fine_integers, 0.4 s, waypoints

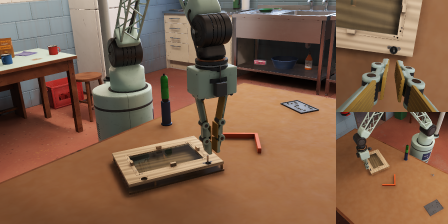R 131 -782 110, 0 0 -100, 100 6 0, 14. Base. Camera -254 -1656 574, 26 90 -35, 95 -30 -5
13142,-78200,10951,-21493,-22869,-43,1400,0,0,0

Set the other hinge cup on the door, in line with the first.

13887,-76644,12963,-21695,-22684,-41,4005,7,11,0
